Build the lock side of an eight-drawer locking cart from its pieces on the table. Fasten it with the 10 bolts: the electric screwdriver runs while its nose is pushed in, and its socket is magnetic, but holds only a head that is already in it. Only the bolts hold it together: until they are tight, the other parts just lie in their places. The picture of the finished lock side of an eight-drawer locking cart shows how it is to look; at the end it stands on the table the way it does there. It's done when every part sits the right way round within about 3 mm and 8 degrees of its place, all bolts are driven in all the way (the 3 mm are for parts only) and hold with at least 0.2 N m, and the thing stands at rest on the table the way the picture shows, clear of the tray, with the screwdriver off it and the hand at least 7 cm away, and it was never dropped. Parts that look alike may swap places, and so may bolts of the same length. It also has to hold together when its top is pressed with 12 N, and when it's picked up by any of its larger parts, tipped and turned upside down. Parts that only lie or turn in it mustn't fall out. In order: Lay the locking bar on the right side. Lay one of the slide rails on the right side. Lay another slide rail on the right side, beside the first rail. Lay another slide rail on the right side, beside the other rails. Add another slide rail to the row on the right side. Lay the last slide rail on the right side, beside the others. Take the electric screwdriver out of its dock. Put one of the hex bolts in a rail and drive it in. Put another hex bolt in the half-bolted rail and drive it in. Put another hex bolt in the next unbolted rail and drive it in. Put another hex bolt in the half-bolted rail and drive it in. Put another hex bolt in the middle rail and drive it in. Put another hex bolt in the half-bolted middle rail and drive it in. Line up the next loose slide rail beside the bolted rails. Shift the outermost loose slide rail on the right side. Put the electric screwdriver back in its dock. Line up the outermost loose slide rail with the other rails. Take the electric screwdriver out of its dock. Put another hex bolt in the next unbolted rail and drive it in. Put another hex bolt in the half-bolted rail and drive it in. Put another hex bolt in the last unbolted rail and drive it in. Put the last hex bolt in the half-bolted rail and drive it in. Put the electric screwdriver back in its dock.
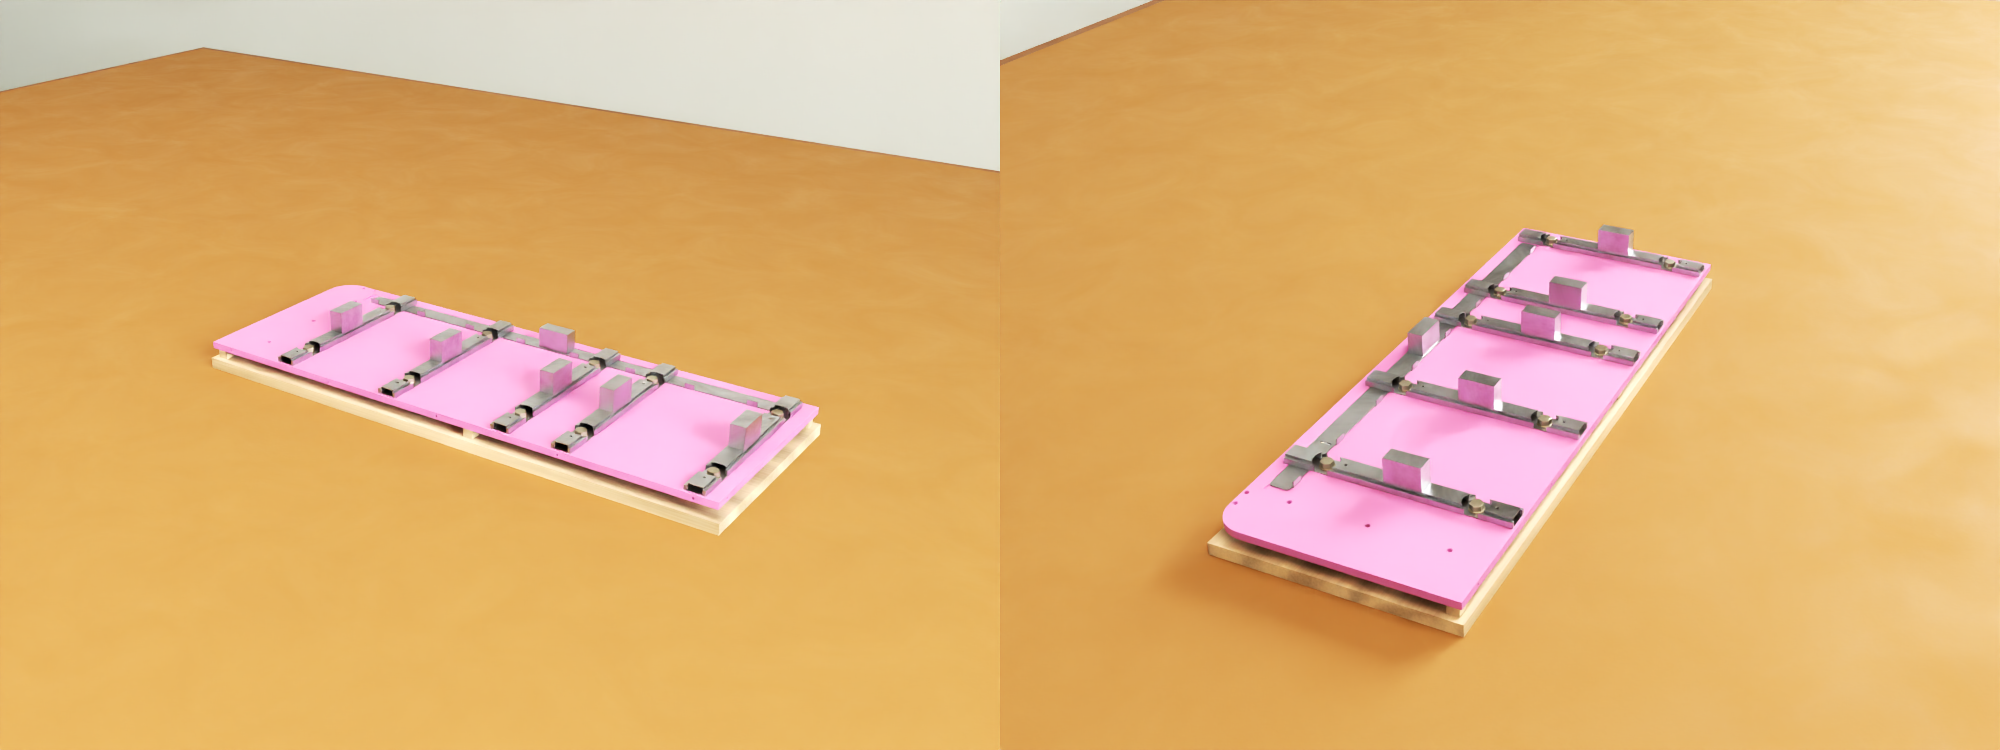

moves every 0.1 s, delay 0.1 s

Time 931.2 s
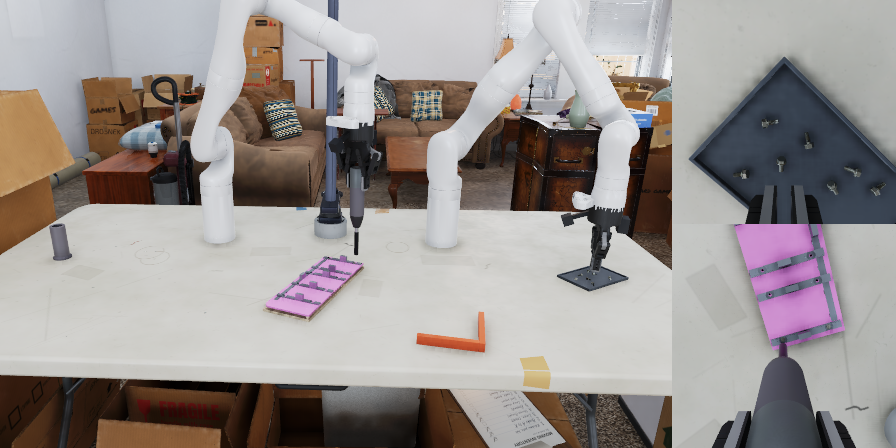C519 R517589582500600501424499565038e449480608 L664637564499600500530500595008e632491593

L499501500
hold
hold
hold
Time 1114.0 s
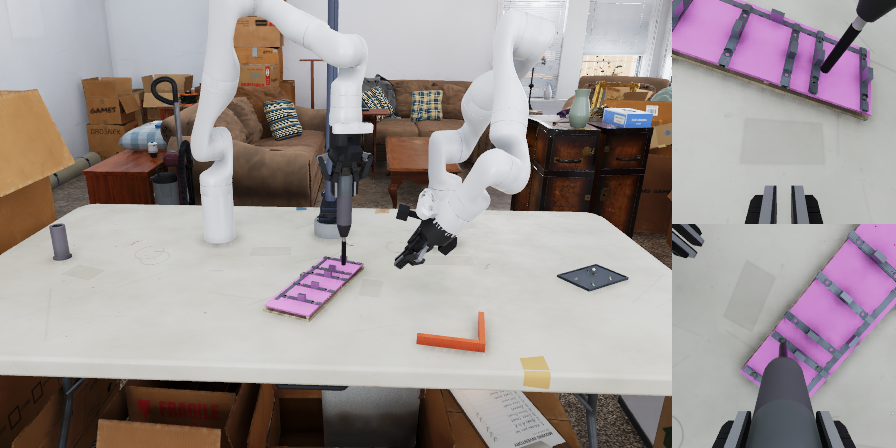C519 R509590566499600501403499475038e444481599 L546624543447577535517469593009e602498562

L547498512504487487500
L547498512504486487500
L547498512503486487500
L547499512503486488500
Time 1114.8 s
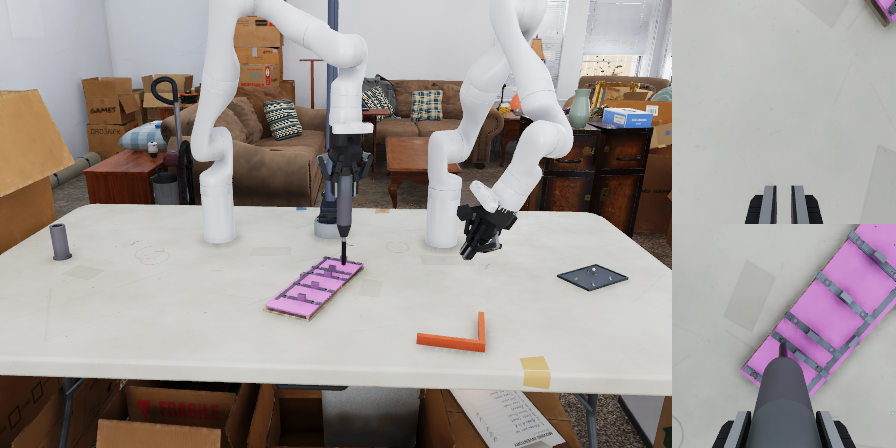C519 R509590566499600501403499475038e444481599 L586623552463590524465462586009e604487579

L545498511501484489500
L545499510501484489500
L546499509500485489500
L547500510500484490500e499496508
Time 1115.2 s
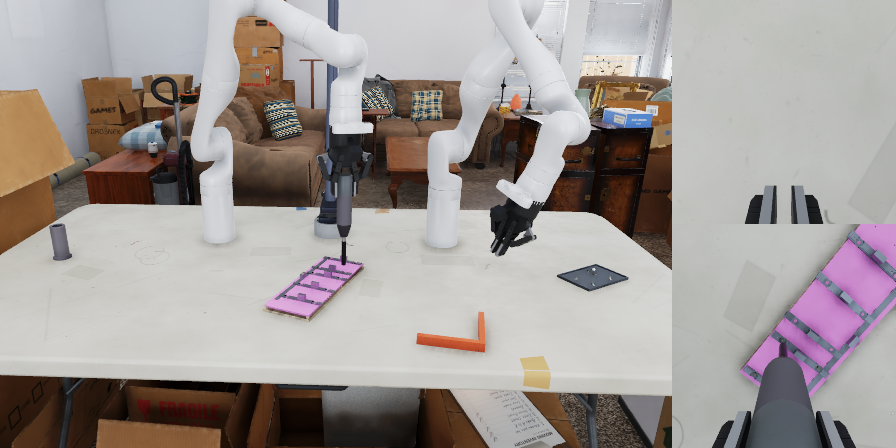C519 R509590566499600500403499475038e444481599 L605622557473594518441469574009e604483585

L547500510500484490500
L547499509499484490500
L548499508499483490500
L548499509498483491500
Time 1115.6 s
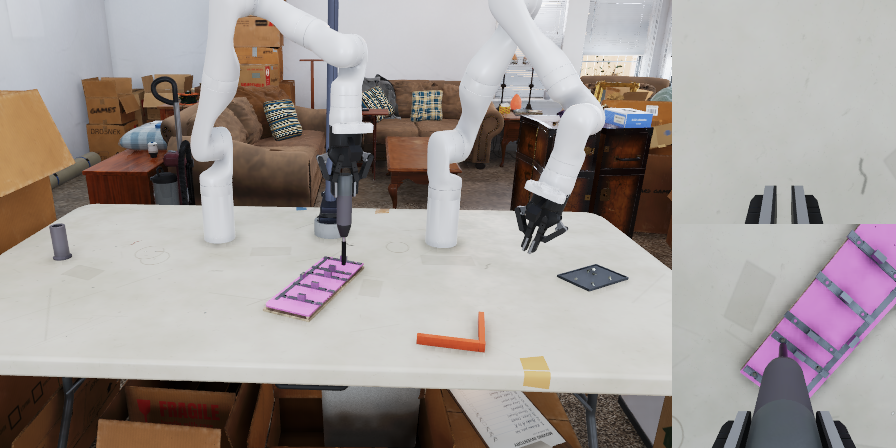C519 R509590566499600500403499475038e444481599 L623622561481597513423477560009e605482587

L547500510498483492500
L545503511497483492500
L543510511497483492500
L536519510497484492500
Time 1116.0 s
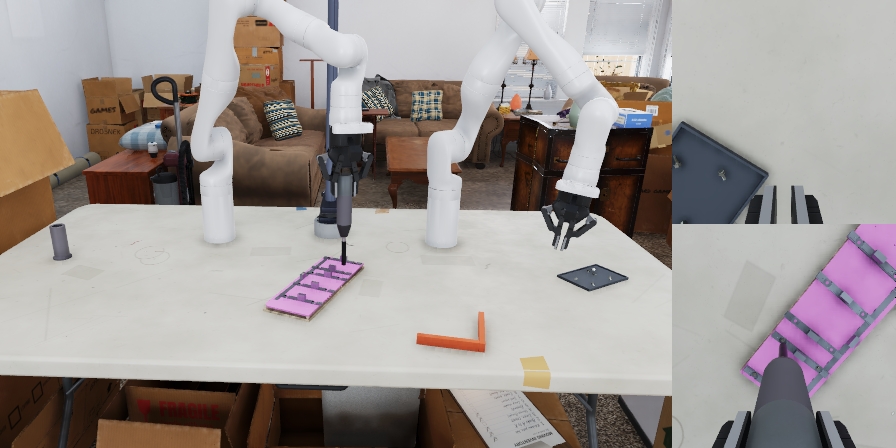C519 R509590566499600500403499475038e444481599 L645623565491600505407490536009e610483589

L523529506497485493500
L511533503497488495500
L503531501498494497500
L501523500
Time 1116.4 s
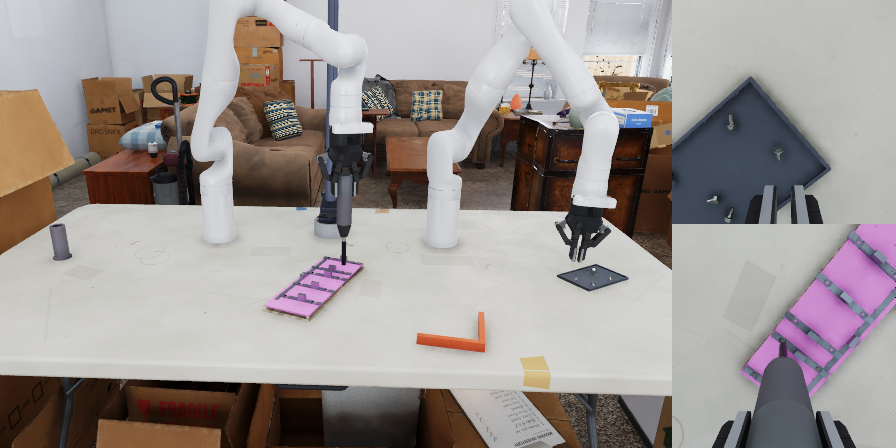C519 R509590566499600500403499475038e444481599 L654633568498600501402498519009e616487586

L499512500
L500503500
hold
hold
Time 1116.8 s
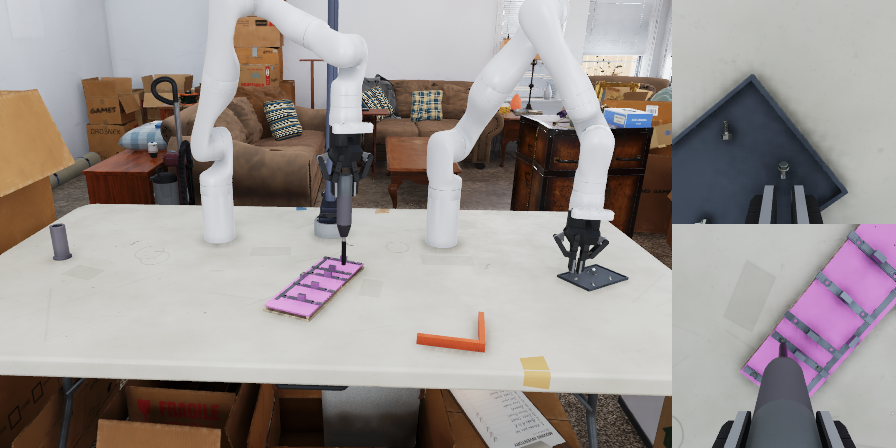C519 R509590566499600500403499475038e444481599 L654639568500600500402500517009e620490583

hold
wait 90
L500501500
L501503499
L501505499500501500500
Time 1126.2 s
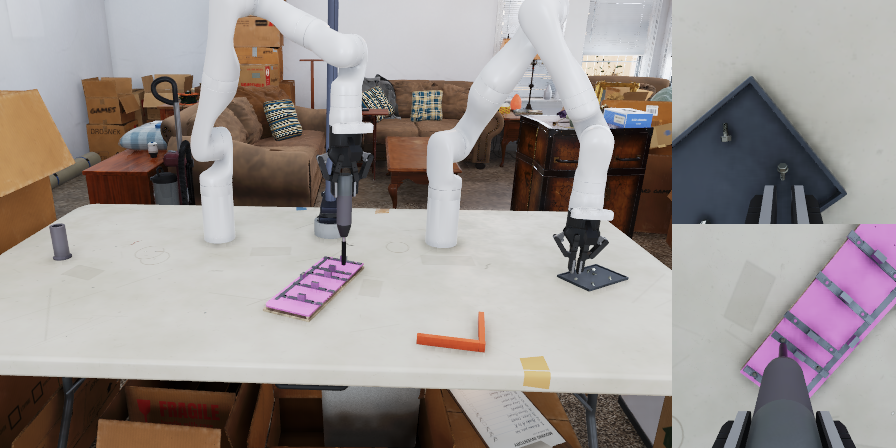C519 R509590566499600500403499475038e444481599 L654639568500600500402500517009e620490583

L501505500
L500505500
L500504500
L500504500
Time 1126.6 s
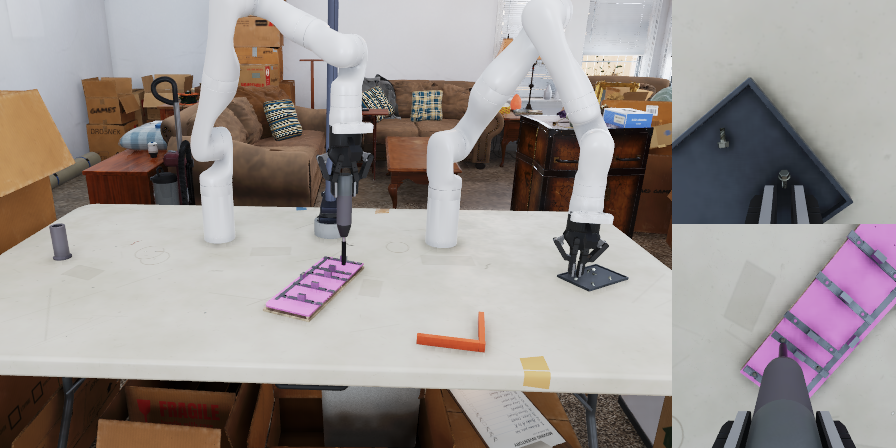C519 R509590566499600500403499475038e444481599 L654641568500600500402500518009e622491582

L500505501
L500505501
hold
hold
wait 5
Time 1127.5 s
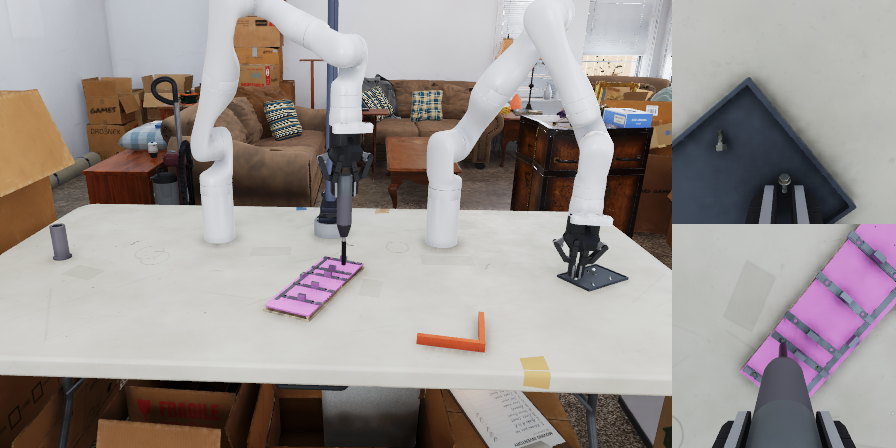C519 R509590566499600500403499475038e444481599 L654642568500600500402500518009e623492582

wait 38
L500503500500500500497
hold
hold
hold
hold
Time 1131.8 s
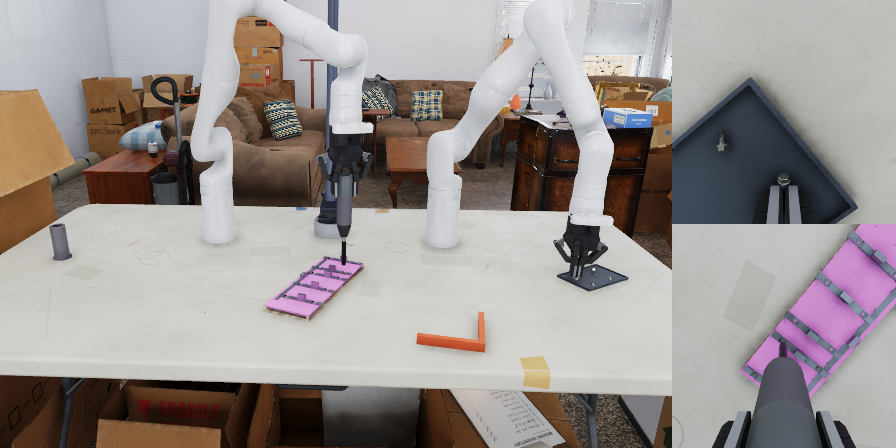C519 R509590566499600500403499475038e444481599 L655643568500600500402500518002e623492582

hold
hold
hold
hold
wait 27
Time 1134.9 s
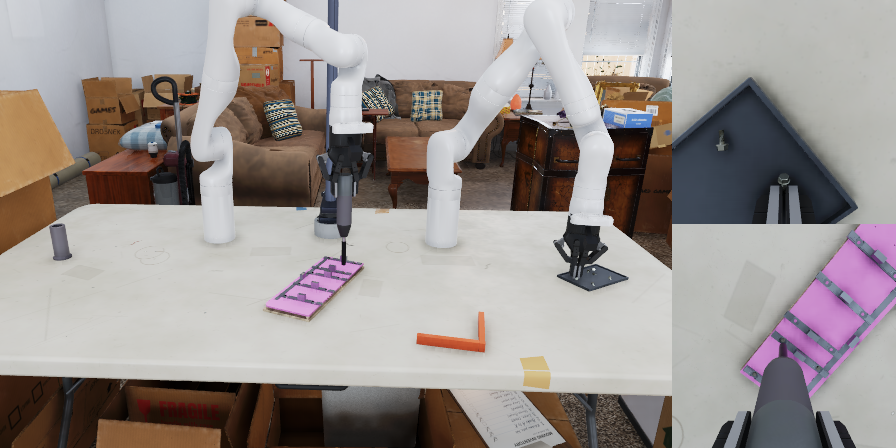C519 R509590566499600500403499475038e444481599 L655643568500600500402500518002e623492582

hold
hold
hold
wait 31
R500493500500502500500 L499497501
